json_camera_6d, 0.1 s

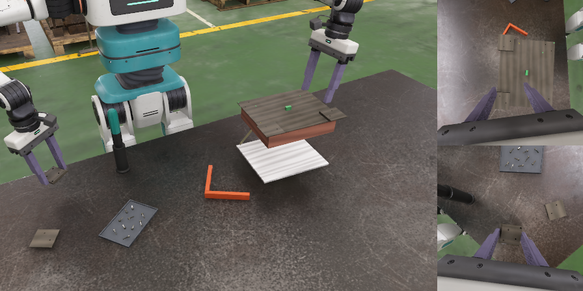R -474 77 1097, 11 77 63, -45 60 -66, 58. L 286 -156 1118, -18 84 51, -57 -51 64, 76. Base. Camera 802, 0 -81 -59
{"right": {"position": [-0.474, 0.077, 1.097], "rotation": [0.884, 0.216, -0.414, -0.455, 0.600, -0.658], "gripper": 0.058}, "left": {"position": [0.286, -0.156, 1.118], "rotation": [-0.800, 0.176, -0.574, -0.573, -0.511, 0.641], "gripper": 0.076}, "base": [0.000, 0.000, 0.000]}

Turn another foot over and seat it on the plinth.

{"right": {"position": [-0.446, 0.038, 1.084], "rotation": [0.905, 0.110, -0.411, -0.368, 0.685, -0.629], "gripper": 0.049}, "left": {"position": [0.239, -0.167, 1.114], "rotation": [-0.648, 0.122, -0.752, -0.688, -0.517, 0.509], "gripper": 0.076}, "base": [0.000, 0.000, 0.000]}
